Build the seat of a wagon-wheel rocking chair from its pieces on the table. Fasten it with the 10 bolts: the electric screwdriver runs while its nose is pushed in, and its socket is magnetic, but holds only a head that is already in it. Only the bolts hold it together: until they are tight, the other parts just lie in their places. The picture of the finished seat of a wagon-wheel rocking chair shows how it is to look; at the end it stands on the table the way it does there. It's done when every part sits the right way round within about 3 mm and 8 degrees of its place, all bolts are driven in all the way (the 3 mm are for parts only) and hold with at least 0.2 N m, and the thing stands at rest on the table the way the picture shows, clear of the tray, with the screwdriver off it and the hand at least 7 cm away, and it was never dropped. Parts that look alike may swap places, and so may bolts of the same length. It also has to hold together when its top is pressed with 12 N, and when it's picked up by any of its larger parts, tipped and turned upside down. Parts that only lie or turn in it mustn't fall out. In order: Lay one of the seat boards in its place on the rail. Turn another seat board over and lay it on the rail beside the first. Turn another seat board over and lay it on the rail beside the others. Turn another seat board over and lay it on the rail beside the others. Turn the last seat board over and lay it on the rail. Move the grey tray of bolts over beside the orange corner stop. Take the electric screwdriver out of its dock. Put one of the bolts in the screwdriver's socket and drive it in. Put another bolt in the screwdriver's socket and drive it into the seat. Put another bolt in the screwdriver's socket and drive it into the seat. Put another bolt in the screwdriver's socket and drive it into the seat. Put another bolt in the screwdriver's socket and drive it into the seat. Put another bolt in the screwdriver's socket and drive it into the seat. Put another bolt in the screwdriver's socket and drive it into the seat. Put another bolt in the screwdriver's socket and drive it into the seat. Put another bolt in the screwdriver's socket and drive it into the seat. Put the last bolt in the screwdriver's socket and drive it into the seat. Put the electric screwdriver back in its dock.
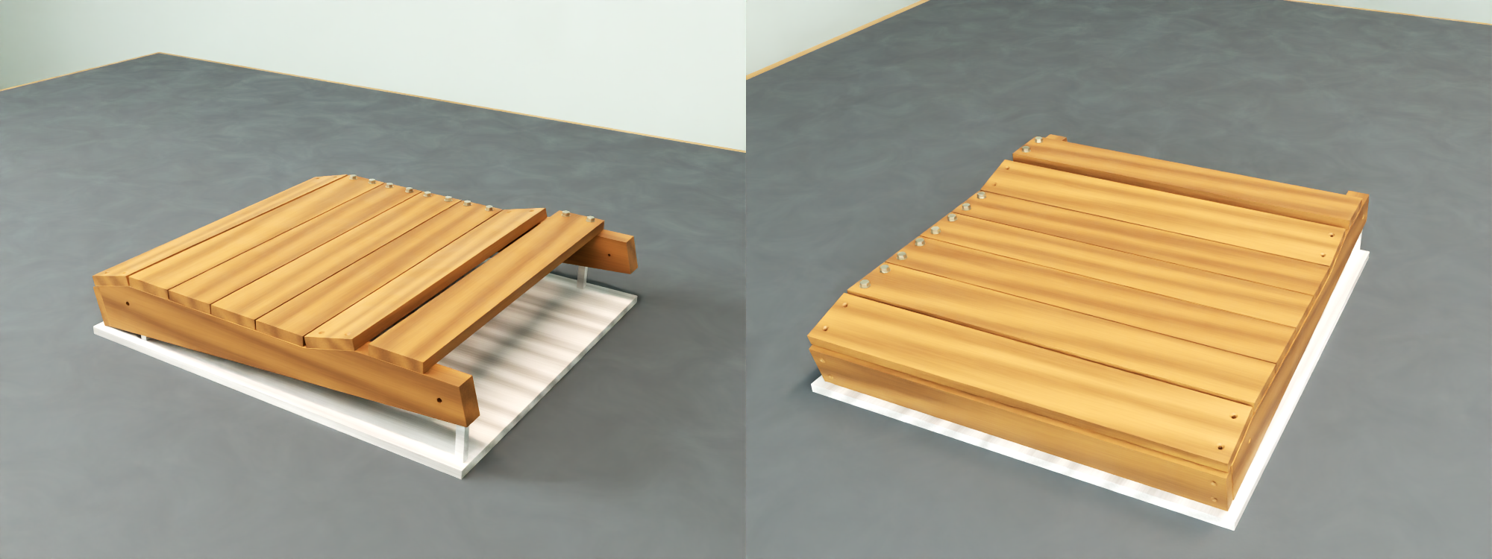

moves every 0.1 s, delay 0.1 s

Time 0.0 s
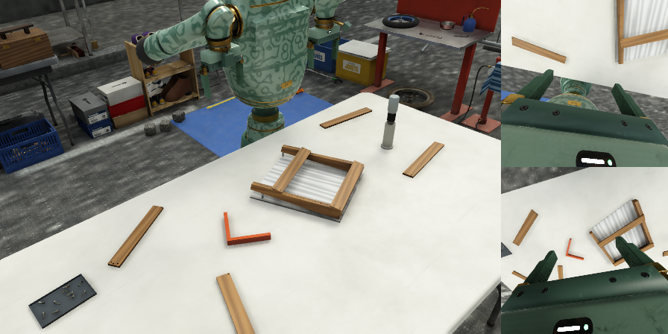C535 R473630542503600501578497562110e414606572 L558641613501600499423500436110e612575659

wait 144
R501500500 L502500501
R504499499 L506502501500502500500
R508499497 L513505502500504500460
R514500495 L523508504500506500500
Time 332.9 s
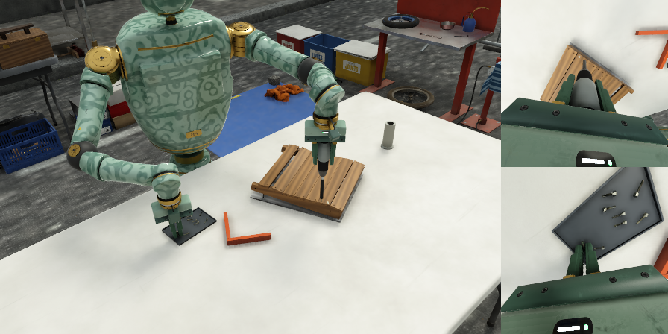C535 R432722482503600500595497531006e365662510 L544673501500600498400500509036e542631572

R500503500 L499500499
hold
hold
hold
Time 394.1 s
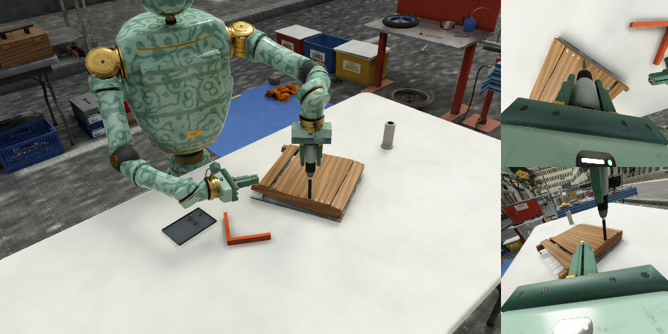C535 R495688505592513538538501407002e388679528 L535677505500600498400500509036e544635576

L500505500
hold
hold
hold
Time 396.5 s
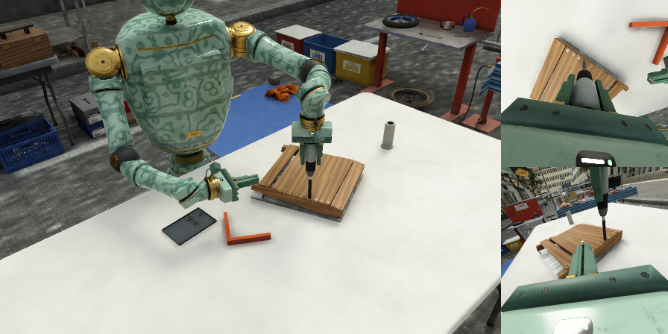C535 R495688505592513538538501408002e388679528 L535676505500600498400500509036e544634576

L499498501
L499499500
hold
hold
hold
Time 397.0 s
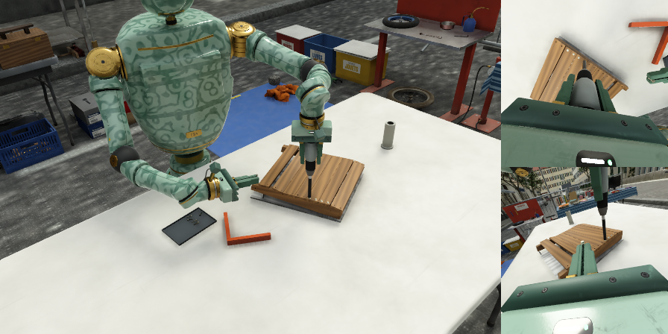C535 R495688505592513538538501408002e388679528 L535675505500600498400500509036e544634576

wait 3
L500497501
L500494501
L499491500
L496485500
L491479500
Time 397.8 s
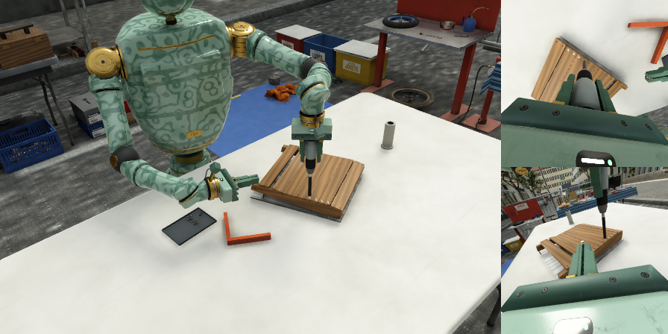C535 R495688505592513538538501408002e388679528 L535673505500600498400500509036e545633576

L483474500
L474472499
L466473499
L459474499e492483487
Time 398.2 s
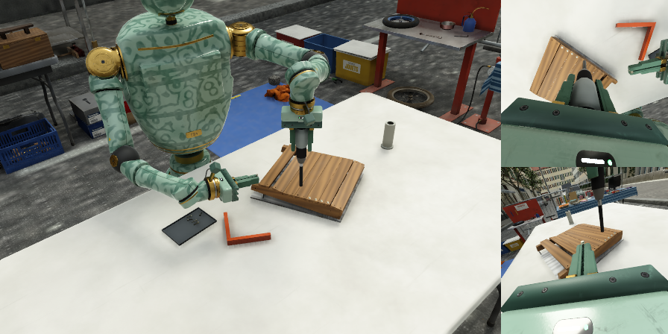C535 R495688505592513538538501408002e388679528 L526662505500600498400500509036e544626574

L456475499
L456476498
L458478499
L461481500
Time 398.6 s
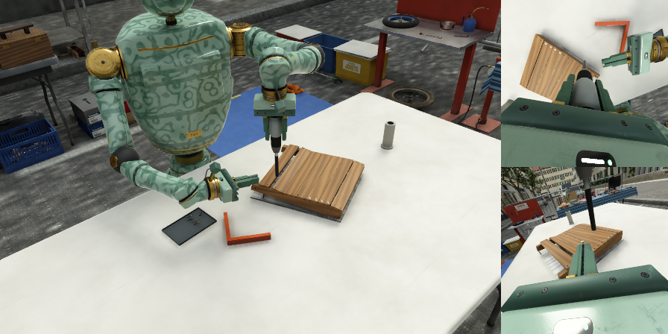C535 R495688505592513538538501408002e388680528 L507652504500600498400500509036e540618568

L469487500
L477493499
L486498500
L494501501
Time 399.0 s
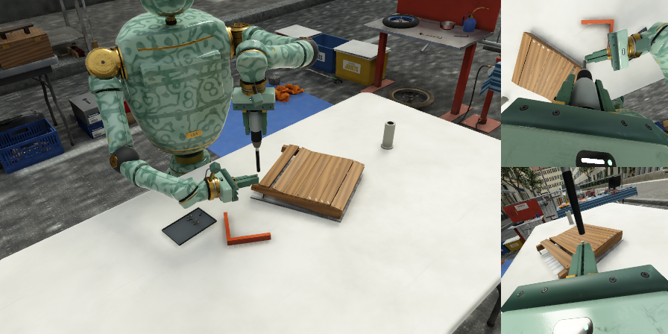C535 R495688505592513538538501408002e388680528 L495648504500600499400500509036e535612563

L498502501
L500503500e499507499
L500503500
L500503501
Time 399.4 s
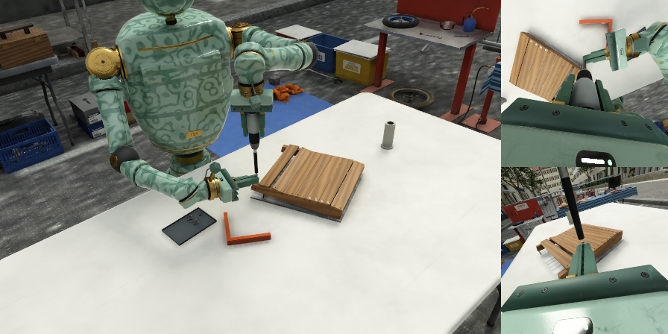C535 R495688505592513538538501407002e388679528 L494650504500600499400500509036e534613563

L500502501
L500502501
L500502501
L500502500
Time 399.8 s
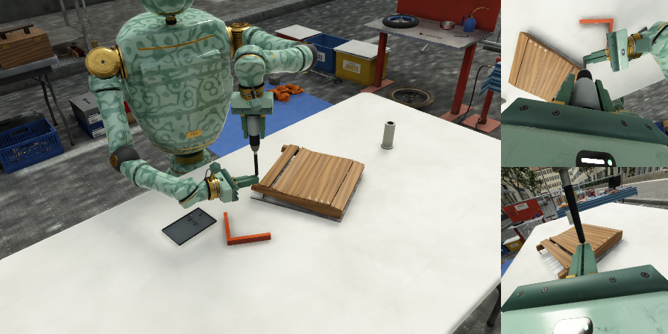C535 R495688505592513538538501408002e388679528 L495651505500600498400500509036e534615563

L500503500
L499503500
L499503500
R500496501501500499500
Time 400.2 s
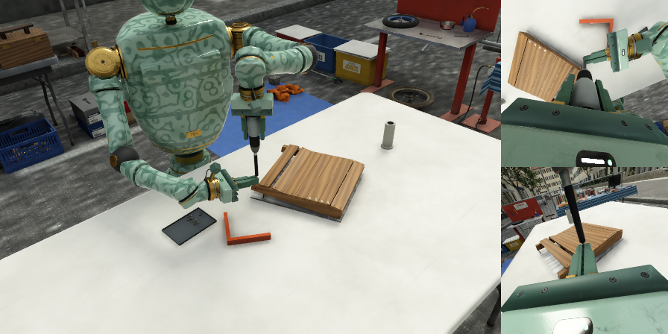C535 R495689505592514538538501407002e388679528 L494652504500600499400500509036e534615562

L500502500
L501502501
L501501502
L500501503
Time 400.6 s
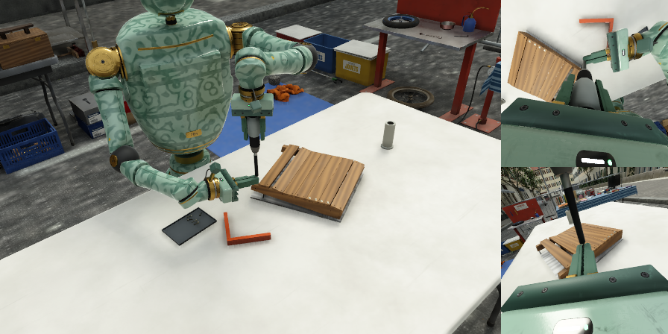C535 R495688505592513538538501407001e388679528 L495652504499600499400499509036e534615562

L498502502
hold
L498503500
L499504500
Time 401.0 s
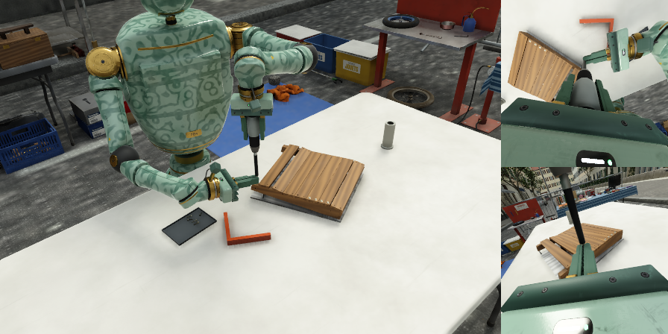C535 R495688505592513538538501407001e388679528 L494652505500600498400500509036e534615563

hold
L499503501
L499503501
L499502501
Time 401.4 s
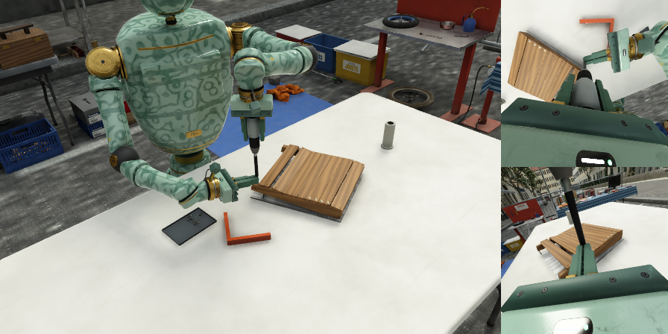C535 R495688505592513538538501407002e388679528 L494653505500600498400501509036e534616563

L499498500
L499495500
hold
L499498501
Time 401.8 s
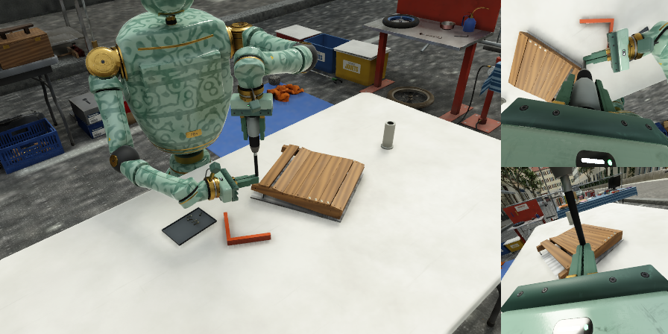C535 R495688505592512538538501407001e388679528 L494652504500600499400501509036e534615562

hold
hold
hold
hold
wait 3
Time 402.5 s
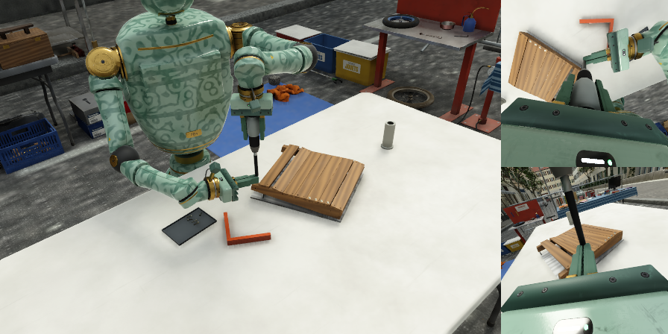C535 R495688505592512538538501408001e388679528 L494652505500600499400500509036e534615562

hold
hold
hold
hold
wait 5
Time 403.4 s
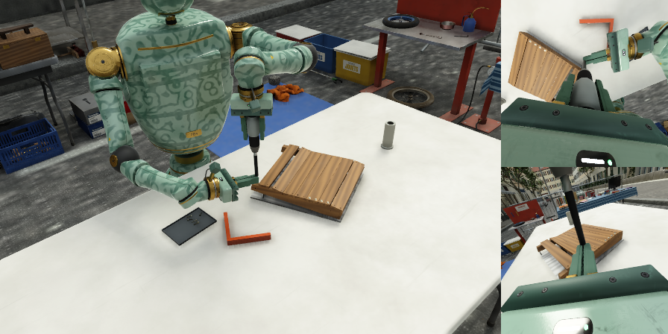C535 R495688505592512538538501408001e388679528 L494652505500600499400500509036e534615562

hold
hold
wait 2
R500500500500500500515
R500500500500500500513
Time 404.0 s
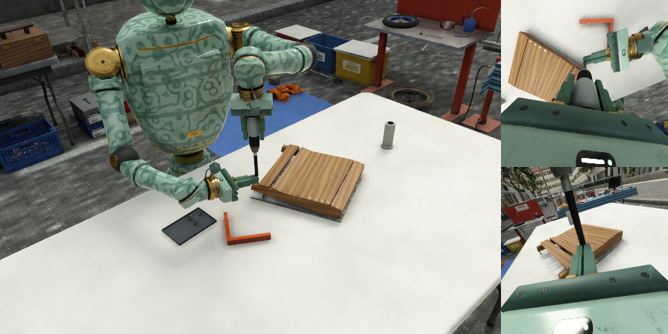C535 R495688505592512538538501407001e388679528 L494652505500600499400500509036e534615562

hold
hold
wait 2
L500497500
L500493500
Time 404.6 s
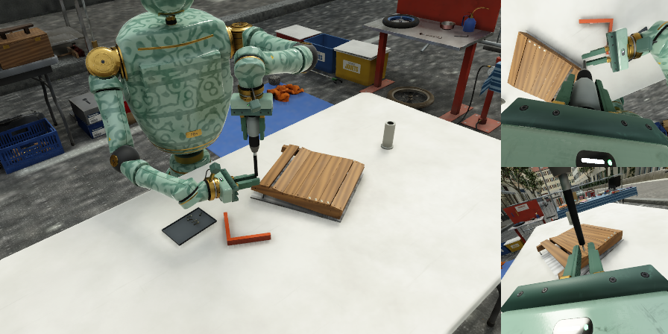C535 R495688505592512538538502408014e388679528 L494652505500600498400500509036e534615563

R498499500 L503490501
R495499498499500500500 L508490502
R491500496495499500500 L516494503
R487501495489498499500 L525500503
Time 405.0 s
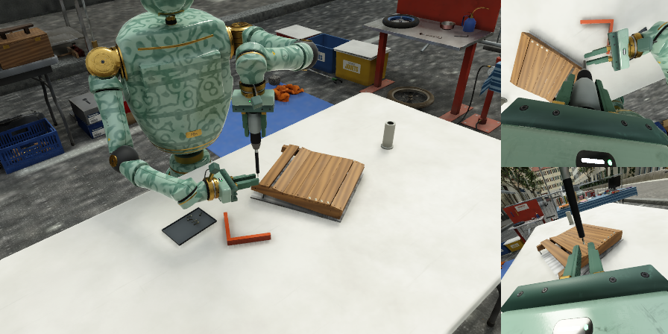C535 R494688505592513538538501407014e387679528 L496649505500600498400500509036e535613563

R484503495481497498495 L534508504e514513513
R482505496472495497500 L541517505
R483506498464491497500 L544523505
R484507501459488497500e490500498 L544524505
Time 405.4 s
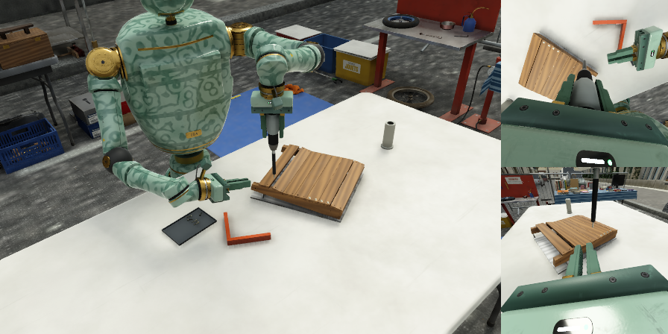C535 R487690503590522537542474413008e382680527 L510653506499600498400500509036e541618569

R484509504457485496500 L539523505
R484511505457483497500 L531520504
R484511505458481498500 L521515502
R484510504460478498500 L512510501
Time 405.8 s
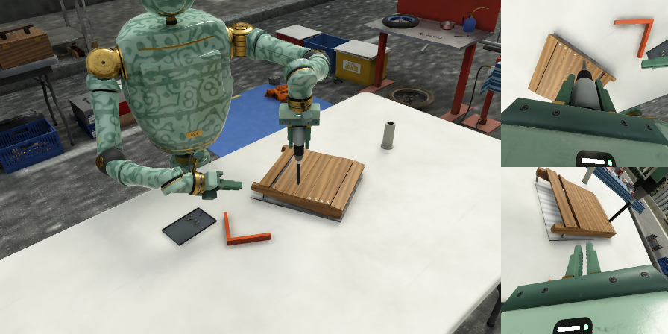C535 R480694504584542535554428457008e377680526 L528664507499600499400499509036e545626575

R484510504461475499500 L505505501
R485510504462473499500
R484510504464471500500
R483510504465470501500e497496495
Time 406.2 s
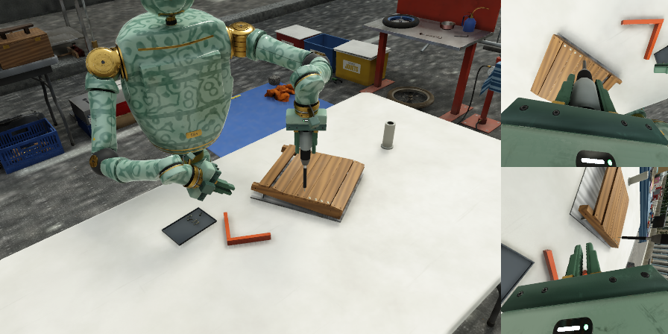C535 R474698506572562531556422526008e373678524 L531667507500600498400500509036e546629576

R483509503467468502500
R484509504469466503500
R484509504471464503500
R483509504473463504500
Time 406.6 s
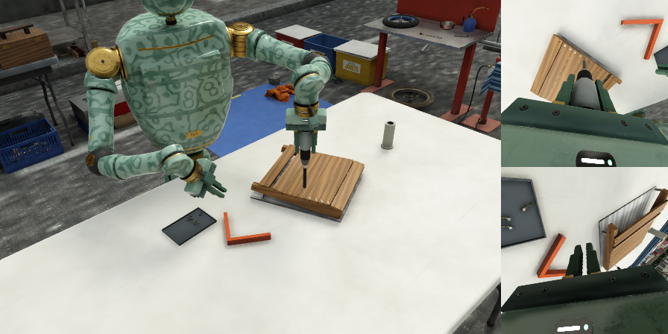C535 R466703508555579526530452582008e372675521 L531667507500600498400500509036e546629576

R483509503475462506500e502494494
R483509504477460507500
R483508504479459507500
R483508503481459508500
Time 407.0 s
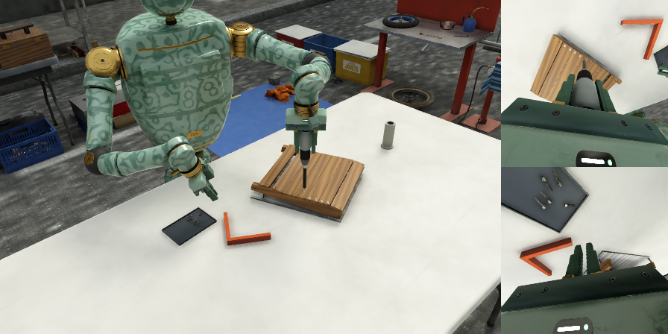C535 R459707509534592519477489597008e372672518 L531667507500600498400500509036e546629576

R483508503483458510500
R483508503486458511500e508495496
R486508502490463510500
R489508502493469509500
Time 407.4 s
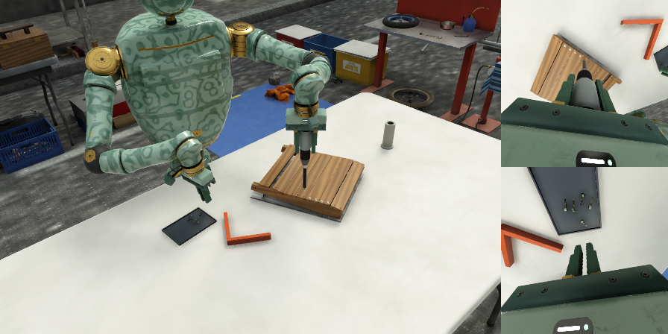C535 R451711511512599509424503565008e374670515 L531667507500600498400500509036e546629576

R492507501495477507500
R496505501497486504500
R498503501499494502500
hold
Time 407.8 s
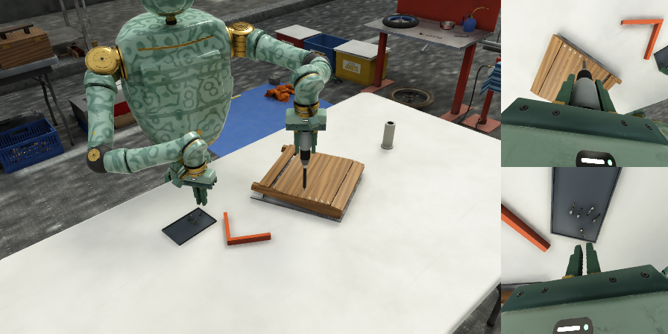C535 R448714511499600503405498533008e376669515 L531667507500600498400500509036e546629576

hold
R500499500500500500500
hold
hold
hold
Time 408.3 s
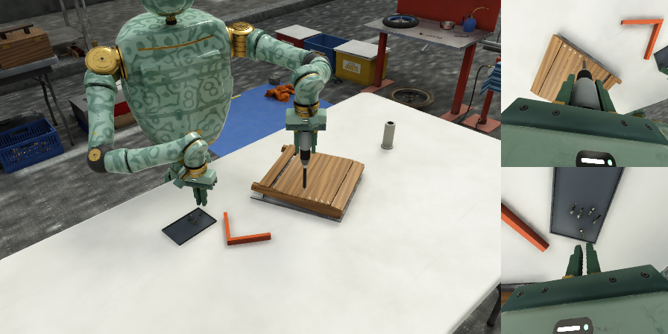C535 R448715511498600503405497531008e376669515 L531667507500600498400500509036e546629576

hold
hold
hold
hold
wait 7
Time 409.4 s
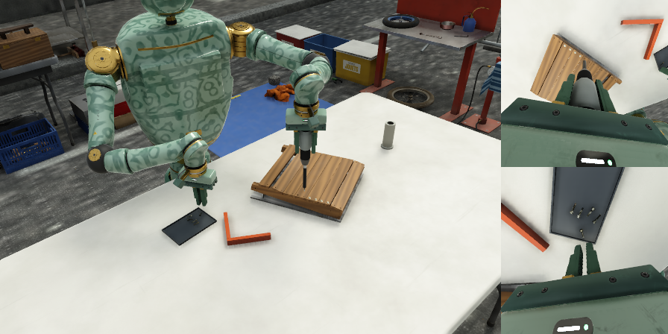C535 R448715511498600503405497531008e376669515 L531667507500600498400500509036e546629576

hold
hold
hold
hold
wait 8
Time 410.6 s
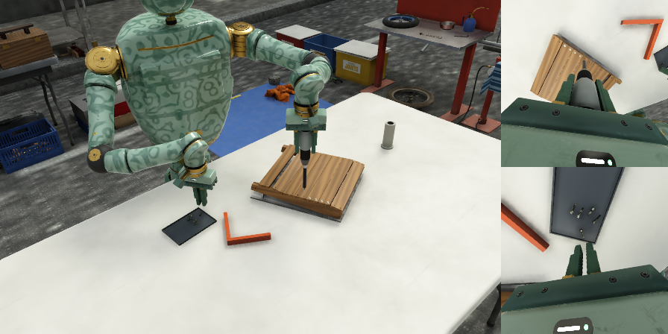C535 R448715511498600503405497531008e376669515 L531667507500600498400500509036e546629576

hold
hold
hold
hold
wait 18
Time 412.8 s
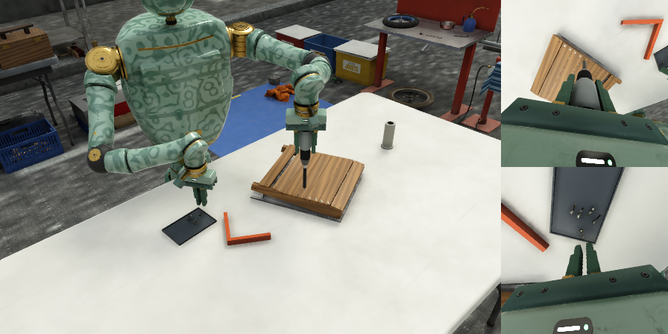C535 R448715511498600503405497531008e376669515 L531667507500600498400500509036e546629576

hold
hold
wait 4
R499502499 L500500501
R498506496499499500500 L499503501
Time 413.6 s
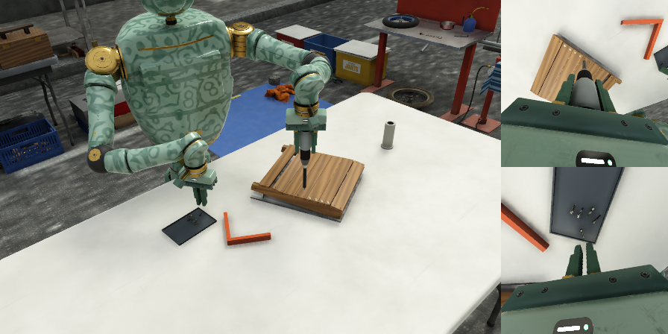C535 R448715511498600503405497531008e376669515 L531667507500600498400500509036e546629576

R497510494 L499506501
R497512494500499500500 L499509500
R498511496 L499508501
R499507498 L499506501
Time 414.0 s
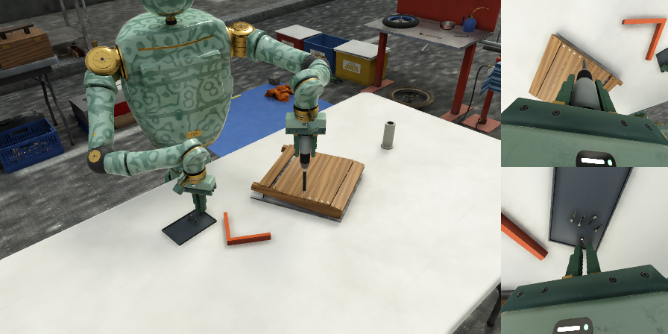C535 R447720508498600502405497530008e375670516 L531671507500600499400500509036e546631576

R500503500 L501503501
R500502501500500500503 L502503501e498507500
R500502501500500500503 L500502502
R500501500500500500496 L496500502
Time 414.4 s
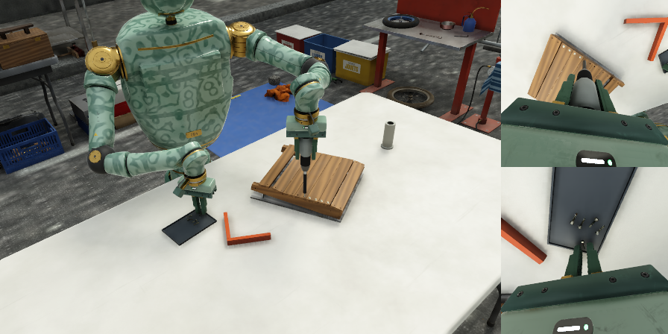C535 R447721508498600502405497530011e375671517 L531673507500600498400500509036e545633577

R499501499 L497500500
R497501497 L498500498
R497501496 L500500498
R497501495 L503500500
